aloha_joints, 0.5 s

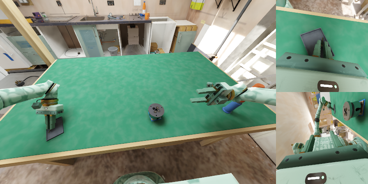R joints 114 77 -137 93 -18 94 115, 417 -301 200, -1 100 1, 0 1 -100, 52. L joints 95 43 -123 57 -115 126 137, 431 446 20, -70 10 -70, 14 99 0, 11. Torso joints 250. Base. Camera 183 -9 522, 67 -7 -74, -11 -99 0
[1.650, 0.753, -2.151, 0.990, -2.007, 2.196, 2.385, 0.10, 1.983, 1.342, -2.398, 1.632, -0.320, 1.641, 2.011, 0.47, 0.250, 0.000, 0.000, 0.000]

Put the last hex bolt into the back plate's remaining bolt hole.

[1.747, 0.830, -2.086, 1.257, -2.009, 2.172, 2.463, 0.00, 1.984, 1.341, -2.399, 1.631, -0.320, 1.641, 2.013, 0.47, 0.250, 0.000, 0.000, 0.000]
